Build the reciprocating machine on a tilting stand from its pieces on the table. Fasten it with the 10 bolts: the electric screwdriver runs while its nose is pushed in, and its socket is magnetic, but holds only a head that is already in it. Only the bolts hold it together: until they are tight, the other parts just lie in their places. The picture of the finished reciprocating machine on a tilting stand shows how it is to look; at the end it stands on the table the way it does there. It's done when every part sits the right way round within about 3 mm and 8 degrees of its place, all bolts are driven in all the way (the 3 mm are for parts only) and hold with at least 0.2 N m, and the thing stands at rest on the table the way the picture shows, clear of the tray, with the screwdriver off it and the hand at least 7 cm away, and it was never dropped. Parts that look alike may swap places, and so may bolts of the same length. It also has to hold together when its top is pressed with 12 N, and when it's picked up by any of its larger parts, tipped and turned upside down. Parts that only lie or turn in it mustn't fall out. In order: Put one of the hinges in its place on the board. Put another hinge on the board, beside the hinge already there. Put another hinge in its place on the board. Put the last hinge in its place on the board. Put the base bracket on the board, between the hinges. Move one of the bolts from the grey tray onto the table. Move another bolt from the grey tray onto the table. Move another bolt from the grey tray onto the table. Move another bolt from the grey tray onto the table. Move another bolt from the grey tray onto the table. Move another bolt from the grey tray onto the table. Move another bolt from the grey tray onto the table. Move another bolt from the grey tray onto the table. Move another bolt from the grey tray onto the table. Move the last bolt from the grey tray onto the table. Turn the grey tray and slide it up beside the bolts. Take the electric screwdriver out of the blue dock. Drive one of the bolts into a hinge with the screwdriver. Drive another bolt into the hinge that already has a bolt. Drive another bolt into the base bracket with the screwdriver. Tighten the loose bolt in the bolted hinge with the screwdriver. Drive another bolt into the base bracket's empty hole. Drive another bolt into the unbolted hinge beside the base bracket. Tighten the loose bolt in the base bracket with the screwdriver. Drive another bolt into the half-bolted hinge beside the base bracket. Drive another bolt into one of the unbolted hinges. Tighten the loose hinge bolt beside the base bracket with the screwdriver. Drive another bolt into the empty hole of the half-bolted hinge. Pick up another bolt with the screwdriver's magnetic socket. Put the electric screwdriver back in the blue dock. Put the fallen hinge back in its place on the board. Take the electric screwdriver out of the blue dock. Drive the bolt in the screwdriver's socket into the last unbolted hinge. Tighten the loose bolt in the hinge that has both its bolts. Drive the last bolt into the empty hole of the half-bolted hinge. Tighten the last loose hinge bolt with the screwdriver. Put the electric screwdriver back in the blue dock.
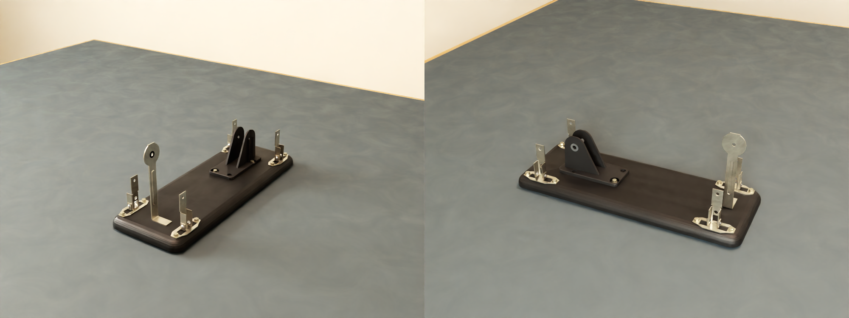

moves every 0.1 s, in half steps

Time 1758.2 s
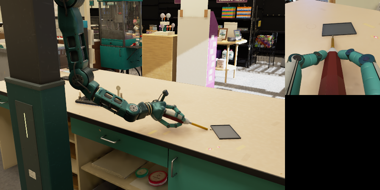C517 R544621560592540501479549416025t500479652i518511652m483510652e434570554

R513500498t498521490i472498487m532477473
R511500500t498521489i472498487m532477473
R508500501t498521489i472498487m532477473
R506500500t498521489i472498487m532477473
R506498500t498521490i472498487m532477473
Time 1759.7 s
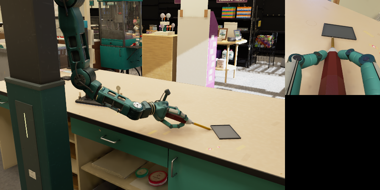C517 R547621559592540500486531406025t500479652i518511652m483510652e436570553

R504498501489496502500t498521490i472498487m532477473
R506498500t498521490i472498487m532477473
R508500501t498521489i472498487m532477473
R506500500t498521489i472498487m532477473
Rt498521490i472498487m532477473
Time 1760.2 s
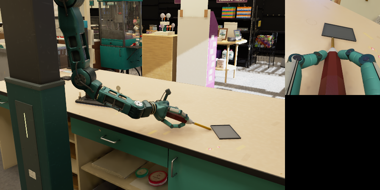C517 R548621560591541499487529405025t500479652i518511652m483510652e437570553

Rt498521490i472498487m532477473
R504498499t498521490i472498487m532477473
R498496499504502499500t498521490i472498487m532477473
R492494499513504500500t498521490i472498487m532477473
R487494500519506500500t498521489i472498487m532477472
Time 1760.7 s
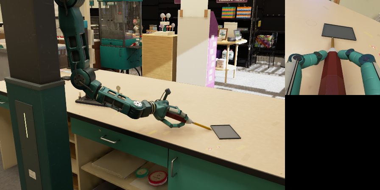C517 R547621559591541500485534407025t500479652i518511652m483510652e435570554

R483494500522508499500t498521489i472498487m532477472
R483496500522510499500t498521489i472498487m532477472
R487496500522508499500t498521490i472498487m532477473
R491498501515506499500t498521490i472498487m532477473
R496500501t498521490i472498487m532477473
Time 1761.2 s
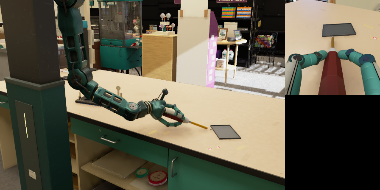C517 R543620559591540501479549416025t500479652i518511652m483510652e432570554

Rt498521489i472498487m532477472
Rt498521489i472498487m532477472
Rt498521489i472498487m532478472
Rt498521490i472498487m532478473
Rt498521490i472498487m532478473
Rt498521490i472498487m532478473
Rt498521489i472498487m532478472
Rt498521489i472498487m532478472
Rt498521489i472498487m532478472
Rt498521490i472498487m532478473
Rt498521490i472498487m532478473
Rt498520490i472498487m532478473
Rt498521490i472498488m532478473
Rt498521490i472498488m532478473
Rt498521490i472498487m532478473
Rt498521490i472498487m532478473
Rt498521489i472498487m532478473
Rt498521489i472498487m532478473
Rt498521489i472498487m532478473
Rt498521490i472498487m532478473
Rt498520490i472498487m532478473
Rt498520490i472498487m532478473
Rt498521490i472498487m532478473
Rt498521490i472498487m532478473
Rt498521490i472498487m533478473
Rt498521489i472498487m533478473
Rt498521489i472498487m533478473
Rt498521490i472498487m533478473
Rt498521490i472498487m533478473
Rt498520490i472498487m533478473
Rt498521489i472498487m533478473
Rt498521489i472498487m533478473
Rt498521490i472498487m533478473
Rt498520490i472497487m533478473
R499498496498496499500t498520490i472497487m533478473
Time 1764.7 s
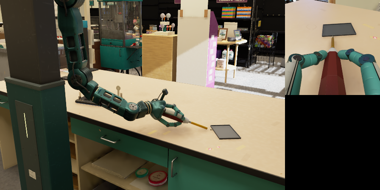C517 R543620559592540501479549415025t500479652i518511652m483510652e432570554

R497500484494486500500t498521490i472497487m533478473
R496500475489478500500t498521490i472498487m533478473
R494502470487476502500t498521490i472498487m533478473
R495504477489482500500t498521489i472497487m533478473
R498504489493490502500t498521489i472497487m533478473
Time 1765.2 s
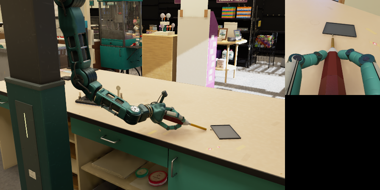C517 R542621554590541513494541409025t500479652i518511652m483510652e437569551

R503502497497498501500t498520490i472497487m533478473
R504500501t498520490i472497487m533478473
R504500501t498521490i472497487m533478473
R506500502t498521490i472497487m533478473
Rt498521490i472497487m533478473
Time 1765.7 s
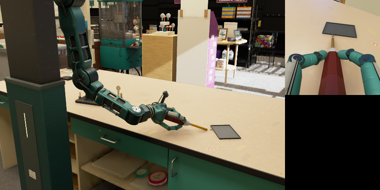C517 R544621554590541513494541409025t500479652i518511652m483510652e438569551

R502500501t498521489i472497487m533478473
Rt498521489i472497487m533478473
Rt498521489i472497487m533478473
Rt498521490i472497487m533478473
Rt498520490i472497487m533478473
Rt498520490i472497487m533478473
Rt498521490i472497487m533478473
Rt498521490i472497487m533478473
Rt498521490i472497487m533478473
Rt498521489i472497487m533478473
Rt498521489i472497487m533478473
Rt498521489i472497487m533478473
Rt498521490i472497487m533478473
Rt498520490i472497487m533478473
Rt498520490i472497487m533478473
Rt498521490i472497487m533478473
Rt498521490i472497487m533478473
Rt498521490i472497487m533478473
Rt498521489i472497487m533478473
Rt498521489i472497487m533478473
Rt498521490i472497487m533478473
Rt498520490i472497487m533478473
Rt498520490i472497487m533478473
Rt498521490i472497487m533478473
Rt498521490i472497487m533478473
Rt498521490i472497487m533478473
Rt498521489i472497487m533478473
Rt498521489i472497487m533478473
Rt498521489i472497487m533478473
Rt498520490i472497487m533478473
Rt498520490i472497487m533478473
R502498501t498520490i472497487m533478473
R506500500t498521490i472497487m533478473
R510500501t498521490i472497487m533478473
R512500502t498520490i472497487m533478473
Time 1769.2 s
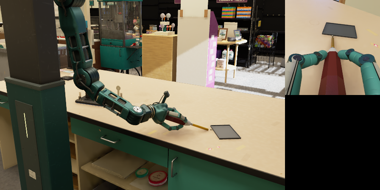C517 R545621554590541513494541409025t500479652i518511652m483510652e440569550

R512500502t498520490i472497487m533478473
R510500501t498521490i472497487m533478473
R508500501t498521490i472497487m533478473
R508500501t498521490i472497487m533478473
R506500502t498520490i472497487m533478473
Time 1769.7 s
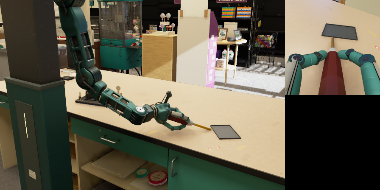C517 R548621555590541513494541409025t500479652i518511652m483510652e443568550

R506500502t498520489i472497487m533478473
R508500501t498520490i472497487m533478473
Rt498520490i472497487m533478473
R504500499t498520490i472497487m533478473
R498500499t498520490i472497487m533478473
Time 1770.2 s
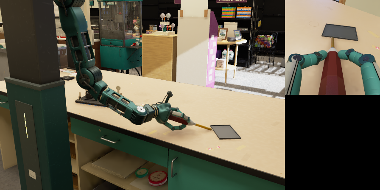C517 R548621555590541513494541409025t500479652i518511652m483510652e443568549

R494500500504502501500t498520490i472497487m533478473
R494500500516506503500t498520490i472497487m533478473
R494500498526510505500t498520490i472497487m533478473
R496498499528512504500t498520490i472497487m533478473
R498498499526510505500t498520490i472497487m533478473
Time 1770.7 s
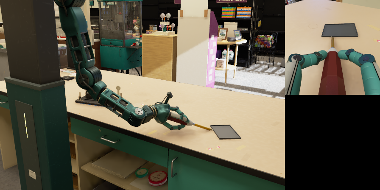C517 R547621554590541513488554417025t500479652i518511652m483510652e442569550

R502500501516506503500t498520490i472497487m533478473
R506500502t498520490i472497487m533478473
R508500503t498520490i472497487m533478473
R506498500t498520490i472497487m533478473
R504498499t498520490i472497487m533478473
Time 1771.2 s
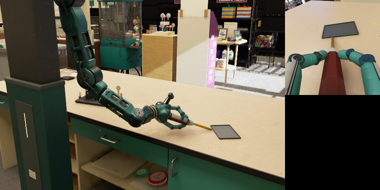C517 R548621555590541514485560421025t500479652i518511652m483510652e444568550

Rt498520490i472497487m533478473
R498498499t498520490i472497487m533478473
R494496500497498501500t498520490i472497487m533478473
R490494499490496499500t498520490i472497487m533478473
R485494499484494498500t498520490i472497487m533478473
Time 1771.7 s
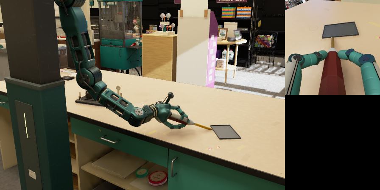C517 R548621555590541514486557419025t500479652i518511652m483510652e442569550

R482494498480492497500t498520490i472497487m533478473
R484496498478490496500t498520490i472497487m533478473
R488498498478492496500t498520490i472497487m533478473
R492498499484494498500t498520490i472497487m533478473
R494498498492496499500t498520490i472497487m533478473
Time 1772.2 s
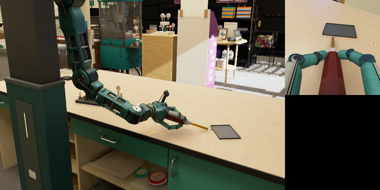C517 R544620554590541513493542409025t500479652i518511652m483510652e438569551

R498498499t498520490i472497487m533478473
Rt498520490i472497487m533479473
Rt498520490i472497487m533479473
Rt498520490i472497487m533479473
Rt498520490i472497487m533479473
Rt498520490i472497487m533479473
Rt498520490i472497487m533479473
Rt498520490i472497487m533479473
Rt498520490i472497487m533479473
Rt498520490i472497487m533479473
Rt498520490i472497487m533479473
Rt498520490i472497487m533479473
Rt498520490i472497487m533479473
Rt498520490i472497487m533479473
Rt498520490i472497487m533479473
Rt498520490i472497487m533479473
Rt498520490i472497487m533479473
Rt498520490i472497487m533479473
Rt498520490i472497487m533479473
Rt498520490i472497487m533479473
Rt498520490i472497487m533479473
Rt498520490i472497487m533479473
Rt498520490i472497487m533479473
Rt498520490i472497487m533479473
Rt498520490i472497487m533479473
Rt498520490i472497487m533479473
Rt498520490i472497487m533479473
Rt498520490i472497487m533479473
Rt498520490i472497487m533479473
Rt498520490i472497487m533479473
Rt498520490i472497487m533479473
Rt498520490i472497487m533479473
Rt498520490i472497487m533479473
R500498500t498520490i472497487m533479473
R509494499t498520490i472497487m533479473
R516492497499500502500t498520490i472497487m533479473
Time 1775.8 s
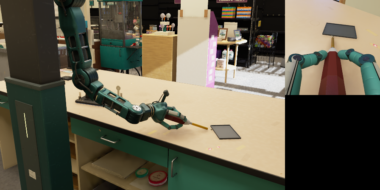C517 R545620554590541513494541409025t500479652i518511652m483510652e439569551

R520494490t498520490i472497487m533479473
R521500484t498520490i472497487m533479473
R517504489t498520490i471497487m533479473
R511506498t498520490i471497487m533479473
Rt498520490i471497487m533479473
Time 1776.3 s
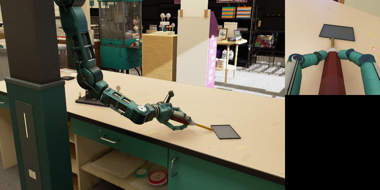C517 R549620552590542513494541409025t500479652i518511652m483510652e444568549

R501500504t498520490i472497487m533479473
R497498508t498520490i471497487m533479473
R495498509t498520490i471497487m533479473
R494498506t498520490i471497487m533479473
R496498505t498520490i471497487m533479473
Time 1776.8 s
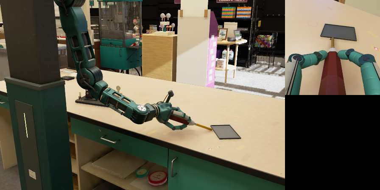C517 R549621554590542513494541409025t500479652i518511652m483510652e443568549

R498498506t498520490i471497487m533479473
R498498506t498520490i471497486m533479472
R496498505t498520490i471497486m533479472
R496498505t498520490i471497487m533479473
R498500506t498520490i471497487m533479473
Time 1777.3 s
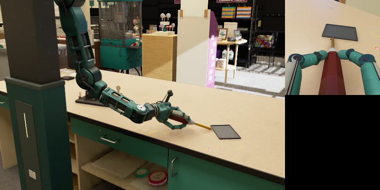C517 R548620555590542513494541409025t500479652i518511652m483510652e442569550

R498498506t498520490i471497486m533479472
R499498504t498520490i471497486m533479472
Rt498520490i471497486m533479472
R501498496t498520490i471497486m533479472
R500496494t498520490i471497486m533479472
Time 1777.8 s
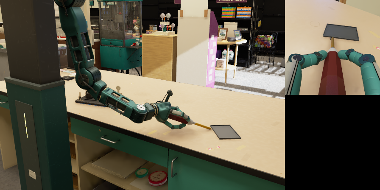C517 R548621556590542513494541409025t500479652i518511652m483510652e442569550

R494494494t498520490i471497486m533479472
R485492499t498520490i471497486m533479472
R478492509t498520490i471497486m533479472
R475496517t498520490i471497486m534479472
R476500513t498520490i471497486m534479472
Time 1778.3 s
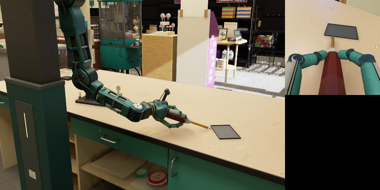C517 R544619557590542513494541409025t500479652i518511652m483510652e437569552

R483504505t498520490i471497486m534479472
R492502499t498520490i471497486m534479472
Rt498520490i471497486m534479472
Rt498520490i471497486m534479472
Rt498520490i471497486m534479472
Rt498520490i471497486m534479472
Rt498520490i471497486m534479472
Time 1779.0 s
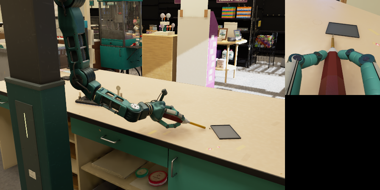C517 R542620557590542513494541409025t500479652i518511652m483510652e435570552

Rt498520490i471497486m534479472
Rt498520490i471497486m534479472
Rt498520490i471497486m534479472
Rt498520490i471497486m534479472
Rt498520490i471497486m534479472
Rt498520490i471497486m534479472
Rt498520490i471497486m534479472
Rt498520490i471497486m534479472
Rt498520490i471497486m534479472
Rt498520490i471497486m534479472
Rt498520490i471497486m534479472
Rt498520490i471497486m534479472
Rt498520490i471497486m534479472
Rt498520490i471497486m534479472
Rt498520490i471497486m534479472
Rt498520490i471497486m534479472
Rt498520490i471497486m534479472
Rt498520490i471497486m534479472
Rt498520490i471497486m534479472
Rt498519490i471497486m534479472
Rt498519490i471497486m534479472
Rt498520490i471497486m534479472
Rt498520490i471497486m534479472
Rt498520490i471497486m534479472
Rt498520490i471497486m534479472
Rt498519490i471497486m534479472
Rt498519490i471497486m534479472
Rt498520490i471497486m534479472
Rt498520490i471497486m534479472
R499500508502508501500t498520490i471497486m534479472
R496504522506520500500t498519490i471497486m534479472
R493506525506520500500t498519490i471497486m534479472
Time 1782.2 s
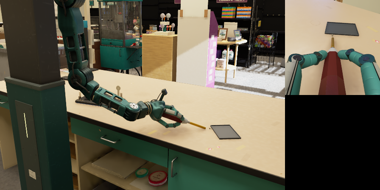C517 R542620559590542507488543410025t500479652i518511652m483510652e433570554

R495506513t498519490i471497486m534480472
R501502503t498520490i471497486m534480472
R506500500t498520490i471497486m534480472
R509500499t498519490i471497486m534480472
R506500500t498519490i471497486m534480472
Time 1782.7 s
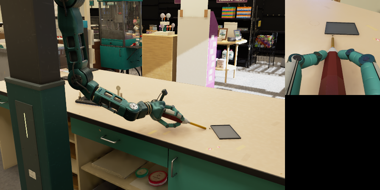C517 R543621561591542504484544411025t500479652i518511652m483510652e433570554

R504500501t498519490i471497486m534480472
Rt498519490i471497486m534480472
Rt498519490i471497486m534480472
Rt498519490i471497486m534480472
Rt498519490i471497486m534480472
Rt498519490i471497486m534480472
Rt498519490i471497486m534480472
Rt498519490i471497486m534480472
Rt498519490i471497486m534480472
Rt498519490i471496486m534480472
Rt498519490i471496486m534480472
Rt498519490i471496486m534480472
Rt498519490i471496486m534480472
Rt498519490i471496486m534480472
Rt498519490i471496486m534480472
Rt498519490i471496486m534480472
Rt498519491i471496486m534480472
Rt498519491i471496486m534480472
Rt498519491i471496486m534480472
Rt498519490i471496486m534480472
Rt498519490i471496486m534480472
Rt498519490i471496486m534480472
Rt498519491i471496486m534480472
Rt498519491i471496486m534480472
Rt498519491i471496486m534480472
Rt498519491i471496486m534480472
Rt498519490i471496486m534480472
Rt498519490i471496486m534480472
Rt498519491i471496486m534480472
Rt498519491i471496486m534480472
Rt498519491i471496486m534480472
Rt498519491i471496486m534480472
Rt498519491i471496486m534480472
Rt498519491i471496486m534480472
Rt498519491i471496486m534480472
R503500499t498519491i471496486m534480472
R506500500t498519491i471496486m534480472
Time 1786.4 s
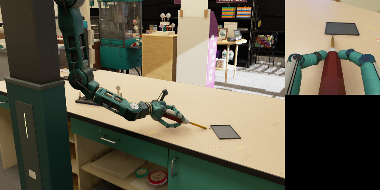C517 R543621561591542504484544411025t500479652i518511652m483510652e433570554

R511500500t498519491i471496486m534480472
R513500500t498519491i471496486m534480472
R513500500t498519491i471496486m534480472
R510500501t498519491i471496486m534480472
R508500501t498519491i471496486m534480472
